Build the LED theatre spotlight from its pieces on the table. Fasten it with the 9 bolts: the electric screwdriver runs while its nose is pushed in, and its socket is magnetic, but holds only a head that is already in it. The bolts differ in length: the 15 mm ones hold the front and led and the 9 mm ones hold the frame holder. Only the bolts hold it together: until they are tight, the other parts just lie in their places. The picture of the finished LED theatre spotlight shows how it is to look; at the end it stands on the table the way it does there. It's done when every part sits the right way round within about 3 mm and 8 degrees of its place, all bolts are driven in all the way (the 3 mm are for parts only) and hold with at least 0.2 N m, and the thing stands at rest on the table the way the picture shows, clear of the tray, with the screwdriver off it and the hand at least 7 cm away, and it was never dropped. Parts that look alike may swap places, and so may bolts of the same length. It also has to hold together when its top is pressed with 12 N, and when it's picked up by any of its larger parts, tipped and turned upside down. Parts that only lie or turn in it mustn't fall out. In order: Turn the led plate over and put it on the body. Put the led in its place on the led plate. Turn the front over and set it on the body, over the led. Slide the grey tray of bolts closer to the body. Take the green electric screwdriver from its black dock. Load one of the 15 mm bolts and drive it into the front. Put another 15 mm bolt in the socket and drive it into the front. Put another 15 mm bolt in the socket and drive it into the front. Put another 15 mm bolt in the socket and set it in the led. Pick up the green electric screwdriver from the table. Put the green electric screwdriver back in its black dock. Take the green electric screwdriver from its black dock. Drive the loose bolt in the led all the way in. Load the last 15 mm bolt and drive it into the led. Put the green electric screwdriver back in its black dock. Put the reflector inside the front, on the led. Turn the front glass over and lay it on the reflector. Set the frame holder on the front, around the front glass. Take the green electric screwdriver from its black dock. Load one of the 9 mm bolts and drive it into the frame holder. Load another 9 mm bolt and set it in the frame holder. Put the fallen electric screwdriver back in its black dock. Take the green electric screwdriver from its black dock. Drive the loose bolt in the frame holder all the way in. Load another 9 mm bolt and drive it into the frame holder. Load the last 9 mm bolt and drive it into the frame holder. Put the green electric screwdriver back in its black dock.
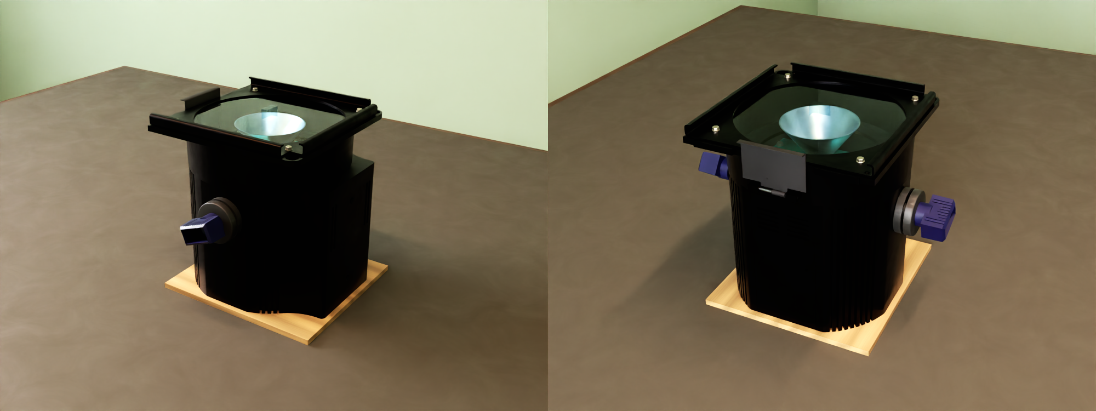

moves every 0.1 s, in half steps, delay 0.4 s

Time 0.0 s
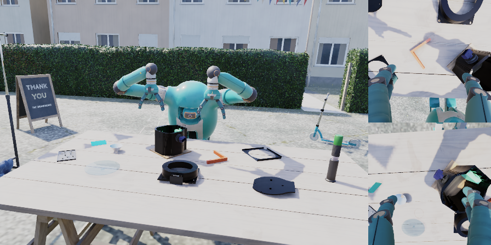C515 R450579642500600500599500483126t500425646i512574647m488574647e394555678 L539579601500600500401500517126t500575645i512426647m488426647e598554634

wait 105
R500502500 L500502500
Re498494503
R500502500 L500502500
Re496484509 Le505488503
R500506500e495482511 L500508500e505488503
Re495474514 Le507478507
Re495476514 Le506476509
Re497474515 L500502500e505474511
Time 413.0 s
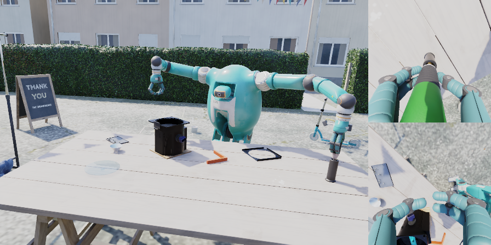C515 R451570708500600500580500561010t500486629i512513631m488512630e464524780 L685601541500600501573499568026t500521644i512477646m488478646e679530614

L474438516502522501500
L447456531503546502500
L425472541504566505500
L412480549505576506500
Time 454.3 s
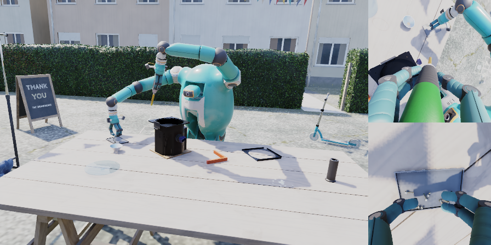C515 R387636666510599491569487428040t500471630i512528631m488528630e411562737 L459544633479592534482462591026t500521644i512477646m488478646e545500606

R489436470512500511500t500509497m500492498
R489464478509502508500t500508497i500493498m500493498
R494500488507502505500t500506499i500494499m500493499
R498522496503500502500t500506499i500494499m500493499
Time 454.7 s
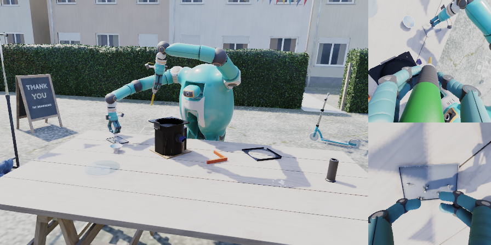C515 R384628662506600495569492428027t500478627i512522629m488522629e411559734 L458544633479592534482462591026t500521644i512477646m488478646e545500606

R500524500t500506499i500494499m500494499
Rt500506499i500493500m500494500
Rt500505499i500494500m500495500
R502500501t500493506i500504505m500504505
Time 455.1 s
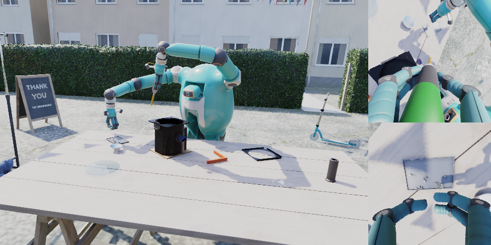C515 R383623659500600501569501427008t500488624i512514626m488513626e411555727 L459544633479592534482462591026t500521644i512477646m488478646e545500606

hold
R500500500
hold
hold
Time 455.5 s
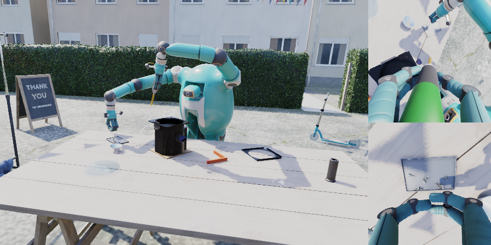C515 R383625659500600501569501427000t500495623i512507626m488507626e412556726 L459544633479592534482462591026t500521644i512477646m488478646e545500606

hold
hold
hold
hold
hold
hold
hold
Lm500517494
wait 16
Lt500482493
hold
hold
hold
hold
hold
hold
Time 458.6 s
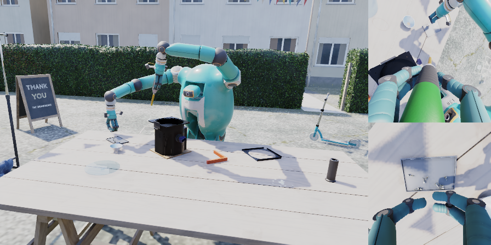C515 R383625659500600501569501427010t500486629i512513631m488513631e412556726 L459544633479592534482462591026t500521644i512477646m488478646e545500606

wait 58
Lm500517493
hold
hold
Lt500481492i500517494
Lm500516494
hold
hold
hold
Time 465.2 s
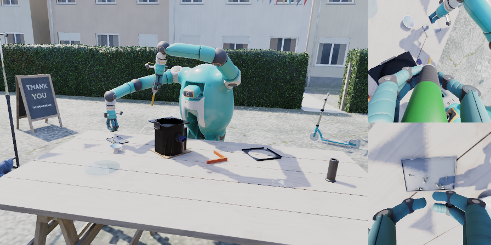C515 R383625659500600501569501427010t500486629i512513631m488513631e412556726 L458544633479592534482462591026t500521645i512477646m488478646e545500606

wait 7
R499502509500492500500
R496508524500476500500
R492518546500458500500
R492528568498438499500
R492538568498438499500
R494550540500462500500
R498552513500486500500
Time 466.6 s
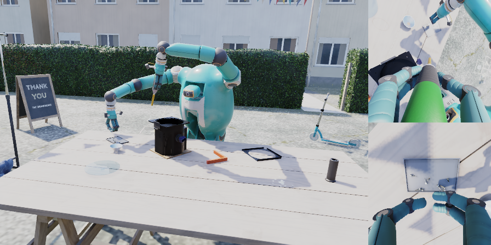C515 R382626661500600501574501433010t500486629i512513631m488513631e411556728 L459544633479591534482462591026t500521645i512477646m488478646e545500606

R502546501
R501532498500500500500
hold
R500502500
